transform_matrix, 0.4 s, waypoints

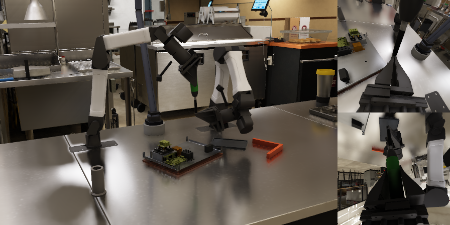R 215 96 1020, 26 64 -72, -93 37 -1, 30. L 222 112 889, -29 -92 -25, -96 30 1, 1. Camera 1538 -589 1307, -89 38 -26, 40 92 -2
right matrix: -0.265 -0.928 0.263 0.215 -0.669 0.374 0.643 0.096 -0.695 -0.006 -0.719 1.020; gripper: 0.030
left matrix: -0.067 -0.955 -0.288 0.222 -0.243 0.295 -0.924 0.112 0.968 0.008 -0.252 0.889; gripper: 0.001

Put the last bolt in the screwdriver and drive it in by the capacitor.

right matrix: -0.266 -0.928 0.263 0.215 -0.670 0.373 0.641 0.095 -0.693 -0.006 -0.721 1.021; gripper: 0.020
left matrix: -0.068 -0.956 -0.286 0.222 -0.240 0.294 -0.925 0.112 0.968 0.005 -0.250 0.889; gripper: 0.016
